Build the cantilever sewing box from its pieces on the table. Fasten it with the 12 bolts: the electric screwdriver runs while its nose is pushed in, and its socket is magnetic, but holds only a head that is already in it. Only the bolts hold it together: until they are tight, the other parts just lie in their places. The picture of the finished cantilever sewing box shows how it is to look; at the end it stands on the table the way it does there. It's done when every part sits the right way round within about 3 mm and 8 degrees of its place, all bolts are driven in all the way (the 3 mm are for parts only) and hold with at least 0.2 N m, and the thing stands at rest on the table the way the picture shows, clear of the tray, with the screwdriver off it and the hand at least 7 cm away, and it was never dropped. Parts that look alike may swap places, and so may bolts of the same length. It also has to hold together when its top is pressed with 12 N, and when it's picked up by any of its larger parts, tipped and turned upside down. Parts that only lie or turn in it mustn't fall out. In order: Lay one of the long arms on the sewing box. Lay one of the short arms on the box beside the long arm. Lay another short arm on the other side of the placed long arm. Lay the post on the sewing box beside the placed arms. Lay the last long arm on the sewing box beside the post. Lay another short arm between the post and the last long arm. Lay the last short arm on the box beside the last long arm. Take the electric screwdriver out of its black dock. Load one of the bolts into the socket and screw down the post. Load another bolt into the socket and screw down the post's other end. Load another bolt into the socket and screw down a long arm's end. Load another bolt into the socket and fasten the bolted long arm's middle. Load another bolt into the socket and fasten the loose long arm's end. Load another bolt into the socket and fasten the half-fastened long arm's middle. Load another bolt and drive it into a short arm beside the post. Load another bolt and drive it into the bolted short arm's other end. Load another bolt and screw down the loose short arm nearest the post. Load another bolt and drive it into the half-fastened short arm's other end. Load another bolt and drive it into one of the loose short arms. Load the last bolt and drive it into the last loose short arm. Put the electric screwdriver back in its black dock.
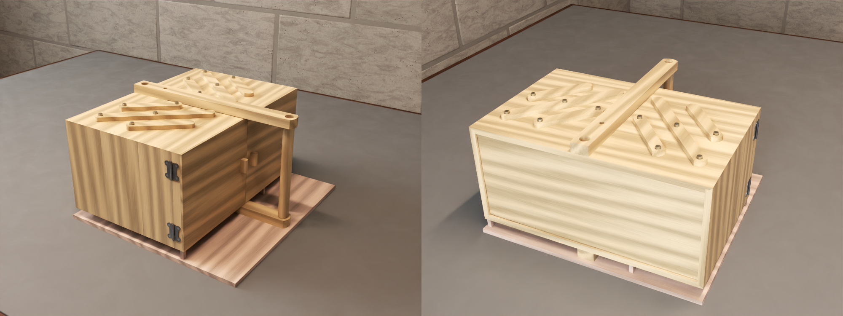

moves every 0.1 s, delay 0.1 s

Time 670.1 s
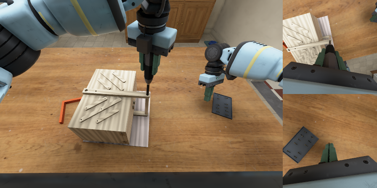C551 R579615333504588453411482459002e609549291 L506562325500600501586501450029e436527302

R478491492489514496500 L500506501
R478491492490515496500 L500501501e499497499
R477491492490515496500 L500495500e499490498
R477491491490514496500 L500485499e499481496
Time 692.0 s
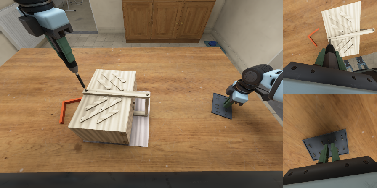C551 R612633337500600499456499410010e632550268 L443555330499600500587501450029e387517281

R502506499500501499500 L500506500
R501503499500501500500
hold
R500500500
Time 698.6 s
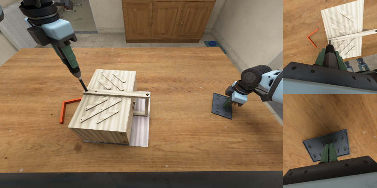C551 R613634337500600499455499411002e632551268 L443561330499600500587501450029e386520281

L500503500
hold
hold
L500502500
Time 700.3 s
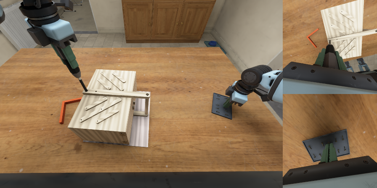C551 R613632337500600499455500411002e632551268 L443560330499600501587501450029e386524282

L500499500
hold
hold
hold
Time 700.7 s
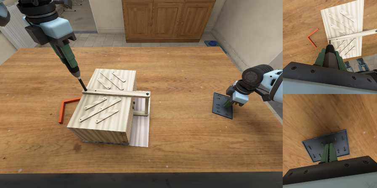C551 R613633337500600499455499411002e633550268 L443560330500600500587501450029e387528283

hold
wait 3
L500502500
L500503500
L500504500
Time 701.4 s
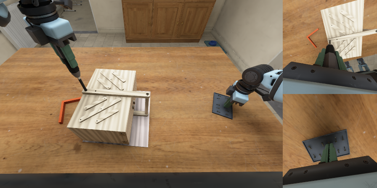C551 R613632337500600499455499411002e632550268 L443560330499600500587501450029e387528283

L500504500
L500504500
L500505500
hold
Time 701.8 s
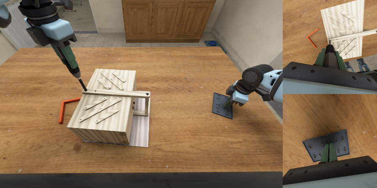C551 R613632337500600499455499411002e632550268 L443560330499600501587501450029e386528284

hold
L500505500
hold
hold
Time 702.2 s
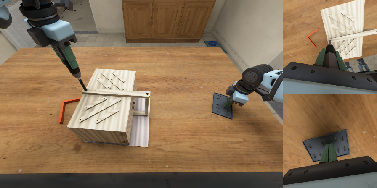C551 R613632337500600499455499411002e632550268 L443561330499600501587501450029e386528284

L500505501
hold
L500506500
hold
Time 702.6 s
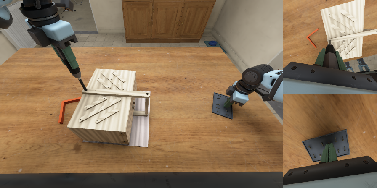C551 R613632337500600499455499411002e632550268 L443561330499600500587501450029e386529284

hold
hold
hold
hold
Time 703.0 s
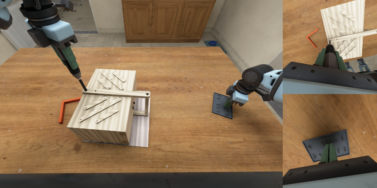C551 R613632337500600499455499411002e632550268 L443561330499600501587501450029e386529284

hold
hold
L500506500
hold
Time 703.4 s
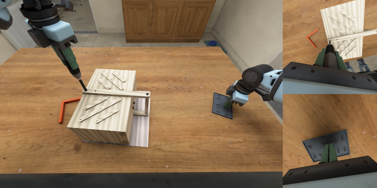C551 R613632337500600499455499411002e632550268 L443561330499600501587501450029e386529284

hold
hold
hold
hold
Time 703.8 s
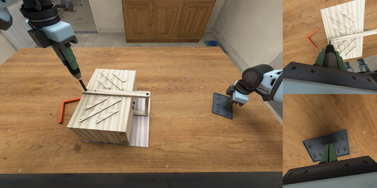C551 R613632337500600499455499411002e632550268 L443561330499600501587501450029e386529283

hold
L500506501
hold
hold
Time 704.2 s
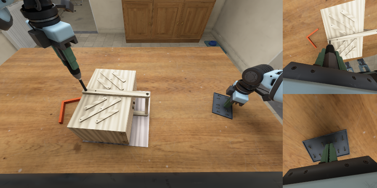C551 R613632337500600499455499411002e632550268 L443562330499600501587501450029e386529284

hold
hold
hold
L500506500
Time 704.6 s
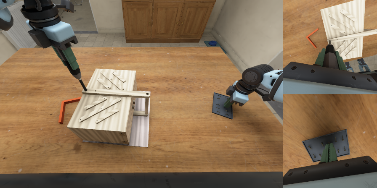C551 R613632337500600499455499411002e632550268 L443562330499600500587501450029e386529284

hold
hold
hold
hold
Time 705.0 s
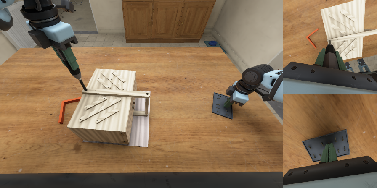C551 R613632337500600499455499411002e632550268 L443562330499600501587501450029e386529284

hold
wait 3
Le510547512
hold
hold
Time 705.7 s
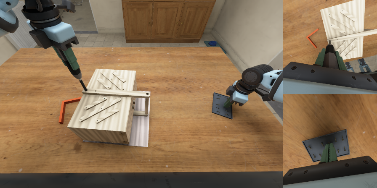C551 R613633337500600499455500411002e632551268 L443562330498600501586502450029e387534285

hold
hold
hold
hold
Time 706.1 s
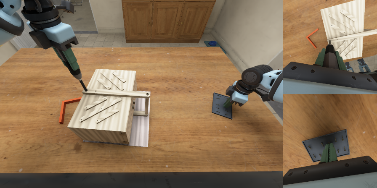C551 R613633337500600499455499411002e632551268 L443562330499600501587501450029e389541287

hold
hold
hold
hold
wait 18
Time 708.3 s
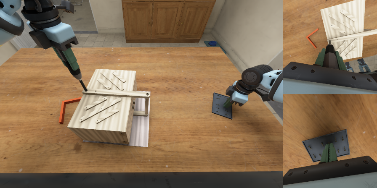C551 R613633337500600499455499411002e632551268 L443562330499600501587501450029e389541287

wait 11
R499497500
R499491500
R496486500498502499500
R492483498496505499500
R486484497493509497500
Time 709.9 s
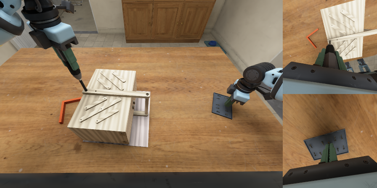C551 R612629337501600498454499411002e633549268 L443562330499600501587501450029e389541287

R481487495491512496500
R477490494490514496500
R476491494489515496500
R475492494489515496500 L500502500
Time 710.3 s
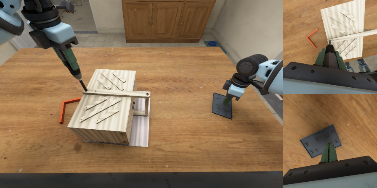C551 R604623335504599486439492421002e629548273 L443562330499600501587501450029e389541287

R475492493489515496500 L500497500
R474491492489515495500 L500488500e500487500
R474490492489515495500e482497518 L501478499e500477499
R474490492489515496500 L507472497501500499500e503474499
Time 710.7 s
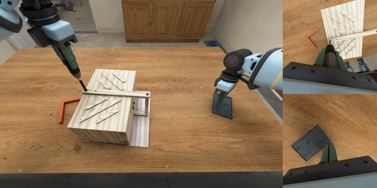C551 R594619331506595469423485439002e622547280 L443560329499600500587501450029e389538286

R475490492489515496500 L516476495502500498500e505475500
R475493491488515496500 L527487491503500497500e504477499
R476493492489515496500 L537494486505500495500e504476498
R475489494490515496500e485502512 L544495483506500494500e505471496
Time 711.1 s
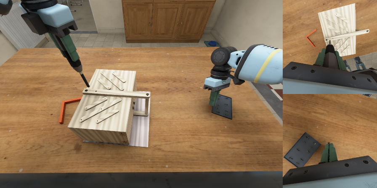C551 R583616328503588452410482461002e614548287 L449553328502600502587499450029e391529287

R474491492489515496500 L546499481505500494500e510478500
R474491492488515496500 L548501481505500493500
R473485496490515496500 L551496482506500493500
R473490493489514496500 L550499482506500493500
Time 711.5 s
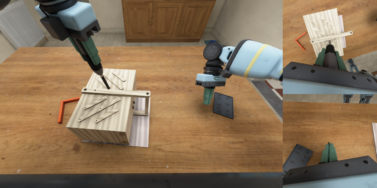C551 R572609324496579439403484485002e608547291 L469549319511599511587496450029e395518286

R473491493489515496500 L549500482506500493500
R473490494489515496500e486501506 L549500481506500493500e526492510
R473489494489515495500 L549499481506500494500
R473490494489515495500 L548499482505500494500
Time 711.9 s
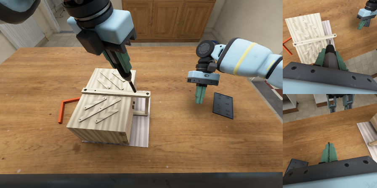C551 R560605322487569429401490509002e602549294 L490550312520596520586492450029e406516292

R473491494489515496500 L547500483505500493500
R473489495489515496500 L544501485505500493500
R473488495489515496500 L539504488505500495500
R473490495490515496500 L530509494504501496500
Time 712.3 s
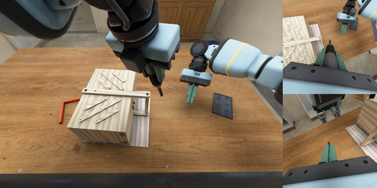C551 R548601320475558423405500531002e598551296 L510551305529592527585488449029e419514296

R475491496490514496500e498500501 L520513499e514503504
R479493497492511497500 L511514502
R485495498494508498500 L505510503
R492497499497505499500 L502506502
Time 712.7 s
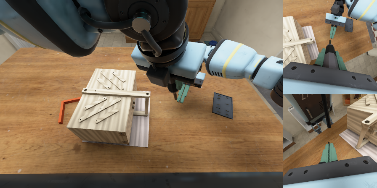C551 R538597318463549421413512548002e597551297 L520556304532590530585487448029e427514297

hold
hold
R500500500
hold
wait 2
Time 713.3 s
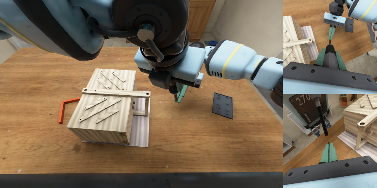C551 R536596318460547422416514552002e597551296 L521558304532590530585487448029e428515298

hold
hold
hold
hold
hold
L500499500
hold
hold
L500499500
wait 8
L502502501
L504506503
L504508504
L503506503
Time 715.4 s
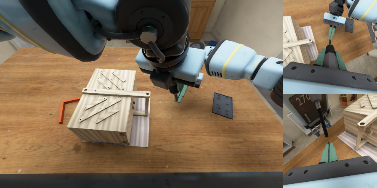C551 R536596318460547422416514552002e597551296 L522558305532590530585487448029e428516298

L502504502
R500499500 L501503501
hold
hold
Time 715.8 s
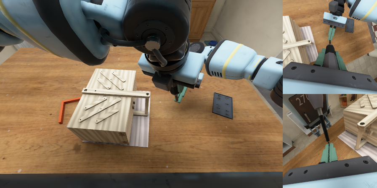C551 R536596318460547422416514552002e597551296 L523561306532590530585487448029e429518299

hold
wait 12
L500500500
L501501501
L502503502
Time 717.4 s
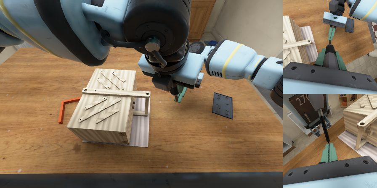C551 R536596318460547422416514552002e597551296 L523562306532590530585487448029e429518299

L502504502
L502504502
L501504502
L501504501
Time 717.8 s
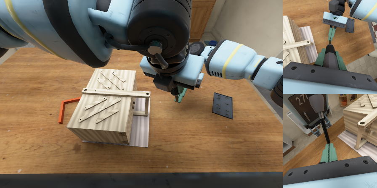C551 R536596318460548422416514552002e597551296 L524563307532590530585487448029e430519299

L501503501
L501503501
hold
L501504502
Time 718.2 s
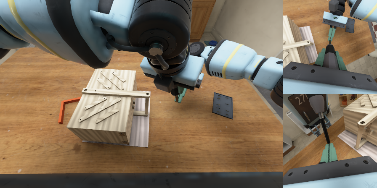C551 R536596318460548422416514552002e597551296 L524564307532590530585487448029e430519299

hold
hold
L501503501
L501504501
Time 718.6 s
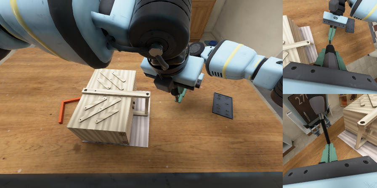C551 R536596318460548422416514552002e597551296 L524564307532590530585487448029e430519299

L501504501
hold
L501504501
hold
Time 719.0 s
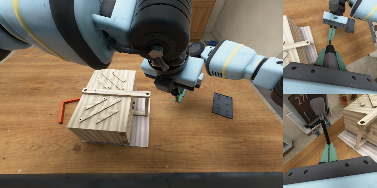C551 R536597318460548422416514552002e597551296 L524564308532590530585487448029e430519299

hold
hold
L500501500
L499499500
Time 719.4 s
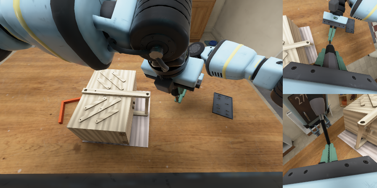C551 R536597318460548422416514552002e597551296 L524565308532590531585487448029e430520299

L499499500
hold
hold
hold
Le506540509
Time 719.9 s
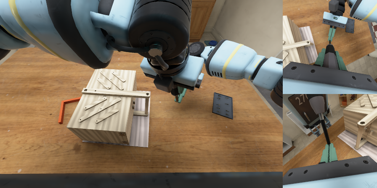C551 R536596318460548422416514552002e597551296 L524564307532590530585487448029e430519299

Re499499500
Le502517503
hold
hold
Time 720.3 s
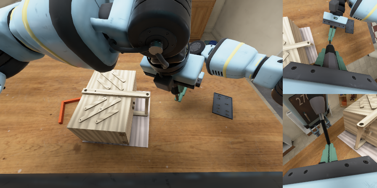C551 R536596318460548422416514552002e597550297 L524564308532590531585487448029e431528301

hold
hold
hold
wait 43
R499498499499500501516
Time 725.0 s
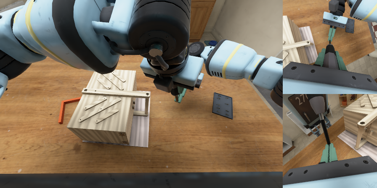C551 R536596318460548422416514552002e597551297 L524564308532590530585487448029e432529301

R499499499
hold
hold
hold
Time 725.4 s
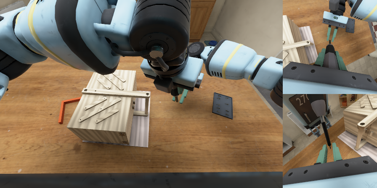C551 R536596318460547422416514552018e597551296 L524565308532590530585487448029e432529301

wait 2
L499498499
R500500501 L498496498
R501498503 L497492497
R503496506 L496487496
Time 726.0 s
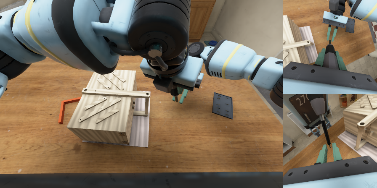C551 R536596318460547422416514552018e597551297 L523564307532590530585487448029e431529301

R505494509501500500500 L495485496
R507493512 L493484496
R509495512502498500500 L488484501
R512498509503495501503 L483485508499500502500
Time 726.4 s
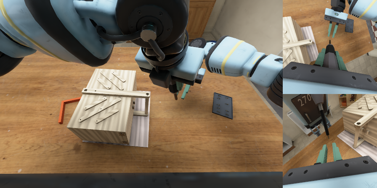C551 R538594322460548422415513552018e595550297 L521558306532590530585487448029e430526301

R515503506506491502500 L476488516497499503500
R518507505508488504494 L469491524496499504500
R520510503509486504500 L465492529495500505500
R521511502510485504496 L464493530495500505500
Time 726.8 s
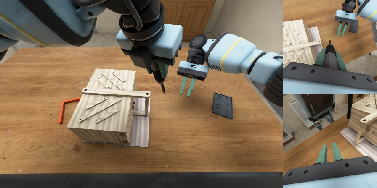C551 R545595325468554422408505540015e593550298 L509553314527593526585489449029e422525299

R521510502511485504500 L464493529496500505500
R521510502510485505500e506494498 L464494529496500505500
R521511503510486504500 L464494530496500506500
R521511504510486504497 L463494530496500506500
